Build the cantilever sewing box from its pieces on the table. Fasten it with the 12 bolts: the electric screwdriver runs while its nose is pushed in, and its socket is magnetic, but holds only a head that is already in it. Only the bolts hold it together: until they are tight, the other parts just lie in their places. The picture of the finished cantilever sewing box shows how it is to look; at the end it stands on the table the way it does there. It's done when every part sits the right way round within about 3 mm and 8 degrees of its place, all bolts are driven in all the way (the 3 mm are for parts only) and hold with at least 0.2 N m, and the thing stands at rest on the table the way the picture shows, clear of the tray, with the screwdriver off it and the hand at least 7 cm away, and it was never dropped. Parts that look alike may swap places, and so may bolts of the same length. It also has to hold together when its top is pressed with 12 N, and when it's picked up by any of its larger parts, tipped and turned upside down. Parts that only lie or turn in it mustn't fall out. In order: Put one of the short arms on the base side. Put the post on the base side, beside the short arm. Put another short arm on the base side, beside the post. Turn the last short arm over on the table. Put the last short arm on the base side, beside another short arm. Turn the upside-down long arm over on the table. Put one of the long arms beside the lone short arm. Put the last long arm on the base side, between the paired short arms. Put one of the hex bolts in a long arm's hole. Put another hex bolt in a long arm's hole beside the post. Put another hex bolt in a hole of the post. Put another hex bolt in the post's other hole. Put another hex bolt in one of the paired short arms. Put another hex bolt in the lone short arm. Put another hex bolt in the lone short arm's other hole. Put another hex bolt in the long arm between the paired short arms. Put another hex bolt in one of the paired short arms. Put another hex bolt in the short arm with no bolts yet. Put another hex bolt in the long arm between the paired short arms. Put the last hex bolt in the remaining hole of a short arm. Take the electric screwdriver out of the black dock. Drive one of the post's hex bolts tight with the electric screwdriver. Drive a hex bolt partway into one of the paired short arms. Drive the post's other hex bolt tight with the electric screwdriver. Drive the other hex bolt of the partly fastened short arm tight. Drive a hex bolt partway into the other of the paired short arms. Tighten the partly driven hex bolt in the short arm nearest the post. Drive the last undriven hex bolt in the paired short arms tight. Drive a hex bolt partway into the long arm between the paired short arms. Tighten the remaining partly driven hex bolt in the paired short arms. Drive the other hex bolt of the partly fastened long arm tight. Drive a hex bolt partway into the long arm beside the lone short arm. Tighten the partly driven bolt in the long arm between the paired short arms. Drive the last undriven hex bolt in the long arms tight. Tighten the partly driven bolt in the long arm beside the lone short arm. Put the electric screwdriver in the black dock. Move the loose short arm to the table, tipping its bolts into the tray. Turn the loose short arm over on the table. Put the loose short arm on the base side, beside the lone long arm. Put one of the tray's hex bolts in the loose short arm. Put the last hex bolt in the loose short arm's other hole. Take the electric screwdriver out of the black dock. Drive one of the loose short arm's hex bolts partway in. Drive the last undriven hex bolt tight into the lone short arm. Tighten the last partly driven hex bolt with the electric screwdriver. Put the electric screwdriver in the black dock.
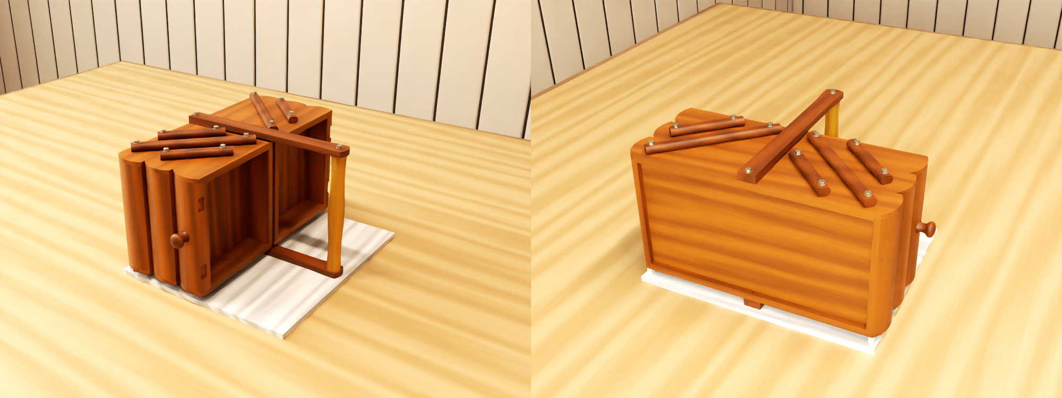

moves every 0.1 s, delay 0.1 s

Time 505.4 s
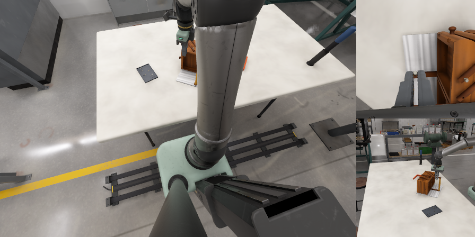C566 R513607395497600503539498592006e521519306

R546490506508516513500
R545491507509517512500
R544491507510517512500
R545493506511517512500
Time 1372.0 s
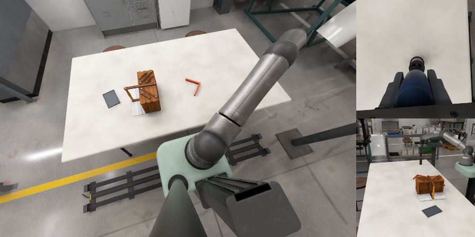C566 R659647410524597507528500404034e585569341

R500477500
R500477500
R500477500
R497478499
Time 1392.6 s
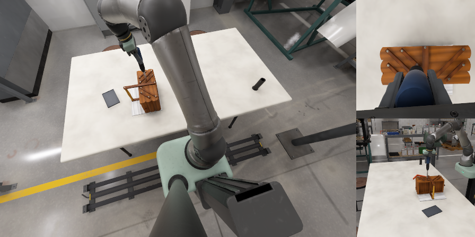C566 R448617393522597506528500404034e492536324

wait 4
R500503500
R500504500
hold
R500504500
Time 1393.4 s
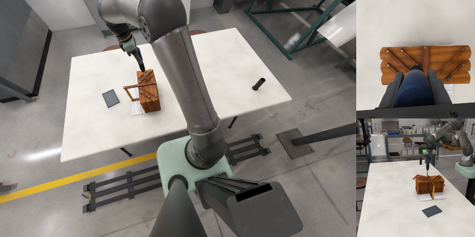C566 R448617393522597506528500404034e492536324

hold
hold
R500504500
hold
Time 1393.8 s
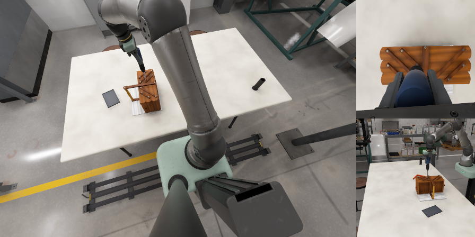C566 R448618393522597506528500404034e492536324

hold
hold
R500504500
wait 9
Re504503503
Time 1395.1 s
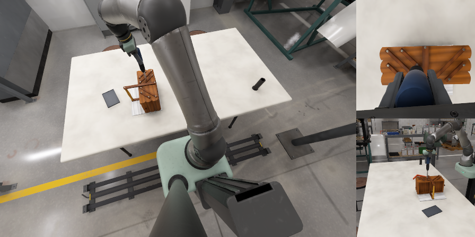C566 R448618393522597506528500404034e492536324

hold
hold
hold
hold
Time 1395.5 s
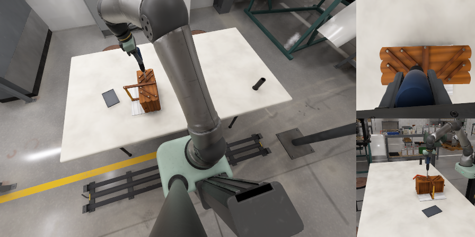C566 R448617393522597506528500404034e493536325

hold
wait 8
R500503500500499500500
R500501500500497500500
R500500500500495500500
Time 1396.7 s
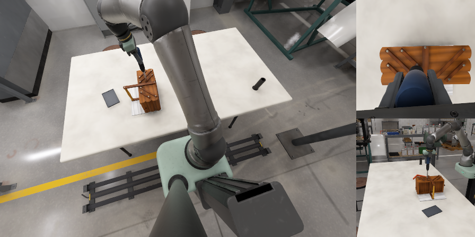C566 R448617393522597507529500404034e493535325

R500500501500493500500
R500499501500493500500
R500498500500495500500
R500497500
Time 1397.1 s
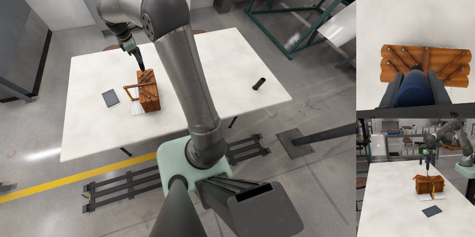C566 R448616393521597509538500408034e494535324

R500495500
R500494500
R500494500
hold
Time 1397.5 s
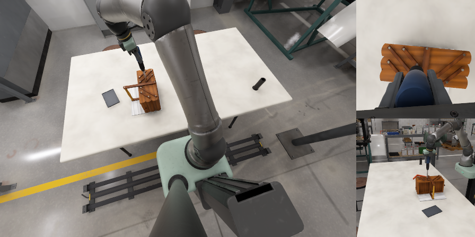C566 R448615393521597509539500408034e495534324

R500499500
hold
hold
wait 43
R500496499
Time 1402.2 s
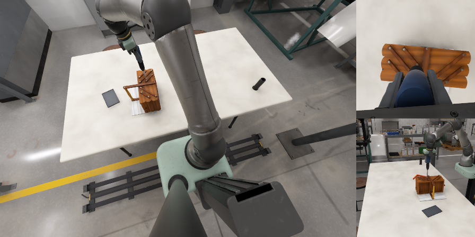C566 R448615393521597509539500408034e495534324

R499491497
R497488491
R495490482
R493494475
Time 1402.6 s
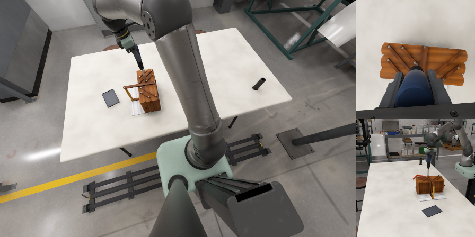C566 R447611389521597509538500408034e495532321

R491496473
R491498475
R492498478
R494499482
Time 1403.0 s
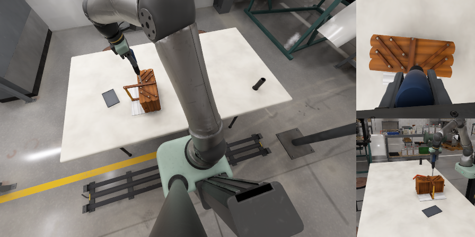C566 R443610377521597509539500408034e496529315

R495500485
R495501488
R496500490
R497500491
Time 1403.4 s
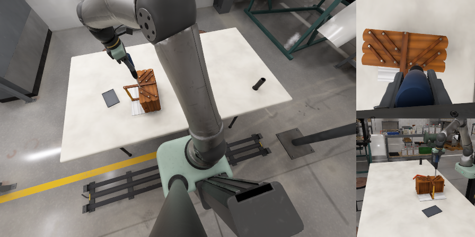C566 R441611372521597509539500408034e496527313

R497500493
R497501494
R498502495
R499502496
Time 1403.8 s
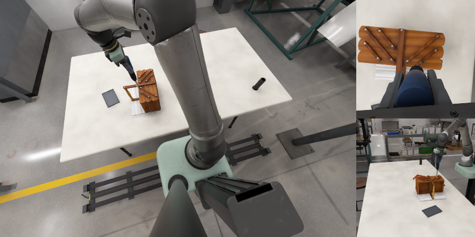C566 R440612370521597509539500408034e495527312

R500502498
hold
hold
hold
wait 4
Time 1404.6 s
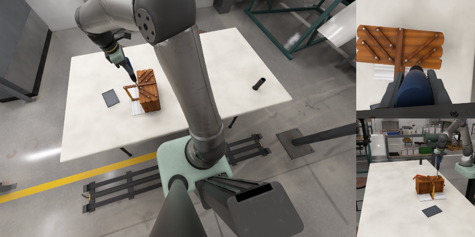C566 R440612369521597509539500408034e495527311

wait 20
R501500499
R503500498
R504500497
R504500497
R504500497
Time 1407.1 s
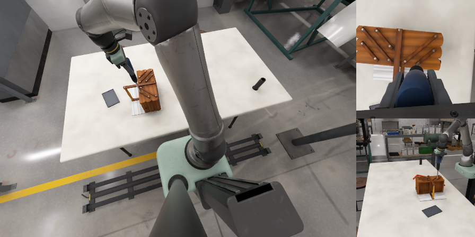C566 R442613368521597509539500408034e496526311

R503499498
R502499499
R502500499
hold
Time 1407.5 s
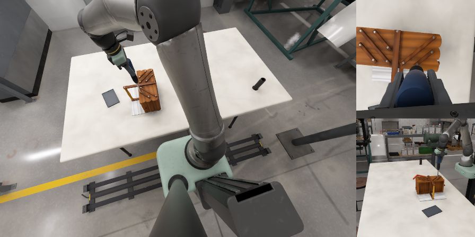C566 R443613368521597509539500408034e497526310

hold
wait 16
R500498501
hold
R500499501
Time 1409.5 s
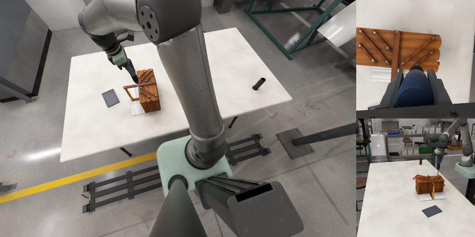C566 R443613368521597509539500408034e497526310

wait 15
R500499499
hold
hold
hold
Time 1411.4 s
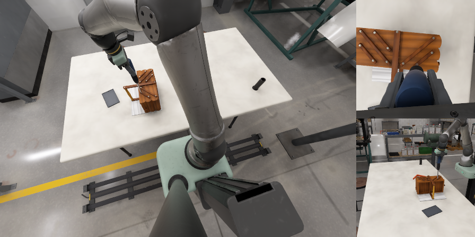C566 R443613368521597509539500408034e497526310

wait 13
R500500500
R500502500
R500503500e501504499
hold
hold
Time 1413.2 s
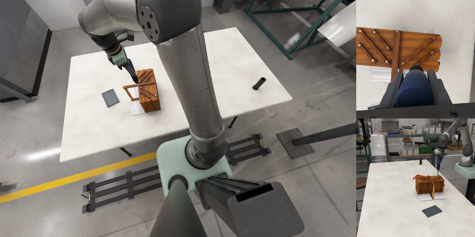C566 R443613368521597509539500408034e497526310

hold
hold
hold
hold
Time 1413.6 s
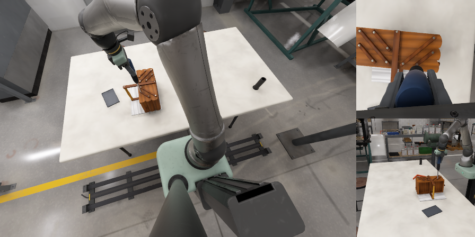C566 R443613368521597509539500408034e497526310

hold
hold
hold
hold
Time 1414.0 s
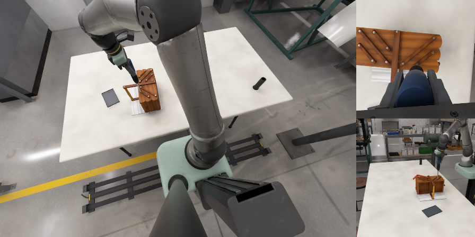C566 R443613368521597509539500408034e497526310

hold
hold
hold
hold
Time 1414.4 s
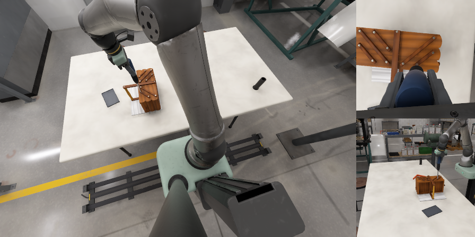C566 R443613368521597509539500408034e497526310

hold
hold
hold
hold
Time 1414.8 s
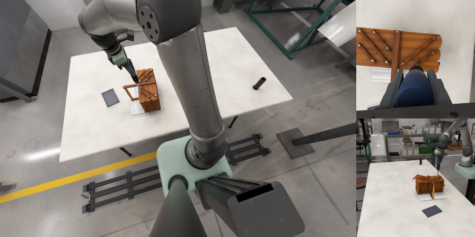C566 R443613368521597509539500408034e497526310

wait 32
R499499500
hold
hold
hold
hold
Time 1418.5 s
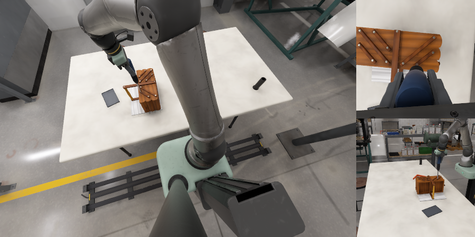C566 R443613368521597509539500408034e497526310

hold
hold
hold
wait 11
R500499499
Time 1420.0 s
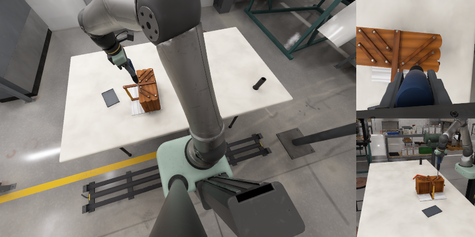C566 R443613368521597509539500408034e497526310

R499499497
R499499496
hold
R500499500
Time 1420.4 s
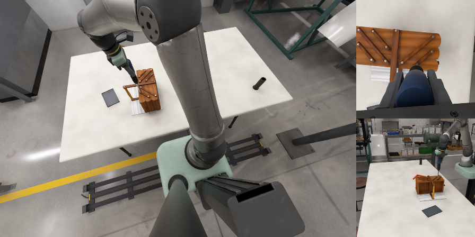C566 R443613367521597509539500408034e497526310

R502499503
R503500505
hold
R499499500
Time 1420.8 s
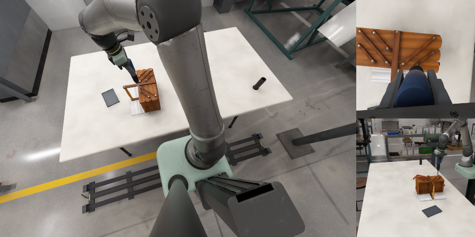C566 R443613368521597509539500408034e497526310

R497498496
R496498495
hold
hold
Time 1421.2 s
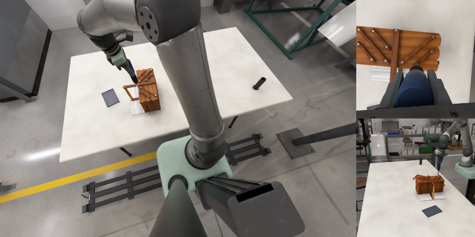C566 R442613367521597509539500408034e497526310

R502500503
R503500504
R502499501
hold
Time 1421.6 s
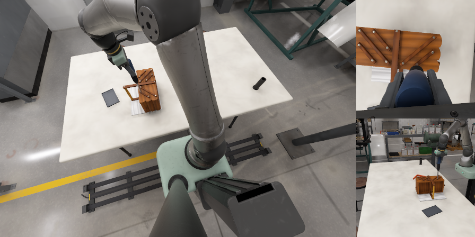C566 R443613368521597509539500408034e497526310

hold
hold
hold
R499499499
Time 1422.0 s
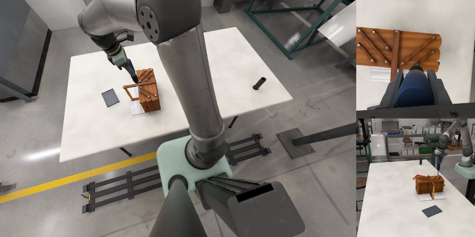C566 R443613368521597509539500408034e497526310

hold
R500499500
hold
hold
hold
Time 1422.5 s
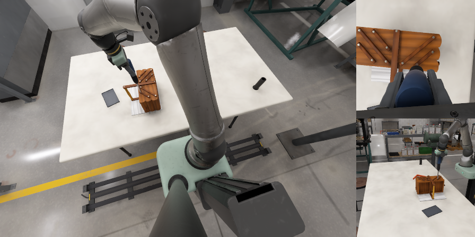C566 R443613367521597509539500408034e497526310

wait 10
R500501500
R500503500
R500505500
hold
R500504500
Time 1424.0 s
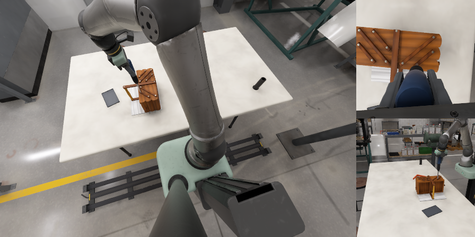C566 R443614368522597509539500408034e497526310

hold
hold
R500504499
hold
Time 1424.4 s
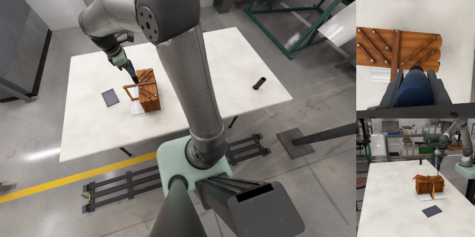C566 R443614368522597509539500408034e497526310

hold
R500504500
hold
hold
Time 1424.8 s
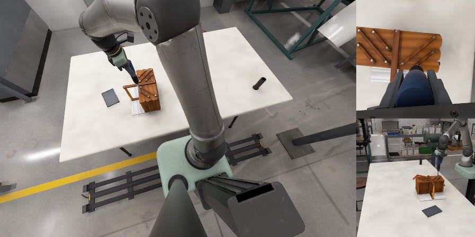C566 R443614368522597509539500408034e497526310

R500504499
hold
hold
R500504500
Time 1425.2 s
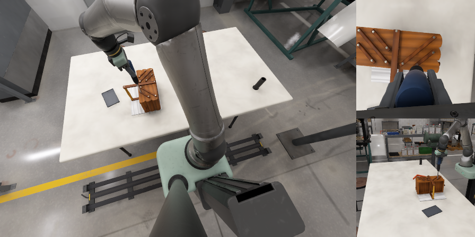C566 R443615368522597510539501408034e497526310

hold
hold
hold
hold
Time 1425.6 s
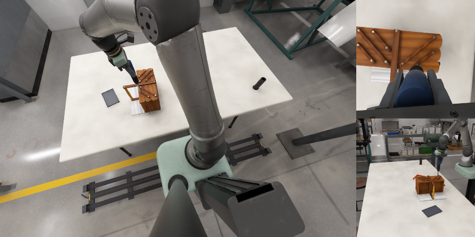C566 R443615368522597509539500408034e497526310

hold
hold
hold
hold
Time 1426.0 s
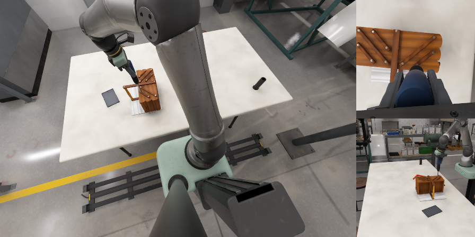C566 R443615368522597509539500408034e497526310

hold
hold
hold
hold
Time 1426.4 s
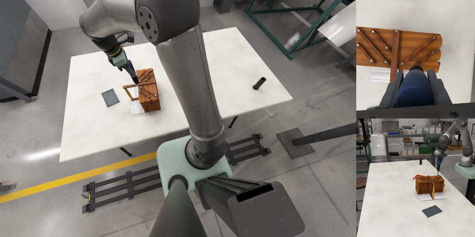C566 R443615368522597509539500408034e497526310

hold
hold
hold
R500500499e502497503
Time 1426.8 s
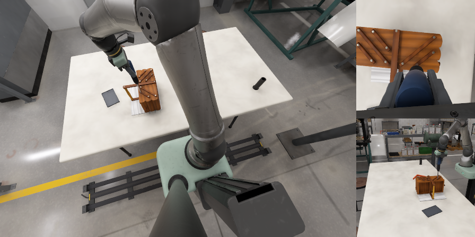C566 R443615368522597509539500408034e497526310

R500494499e502492503
R500491500e501489502
R500490500
hold
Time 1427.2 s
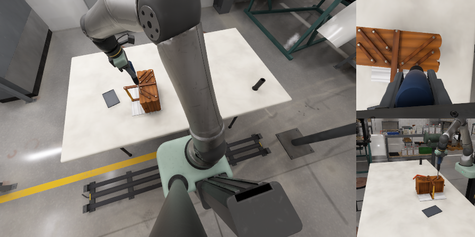C566 R443616367521597509539500408034e497526311

hold
hold
hold
hold
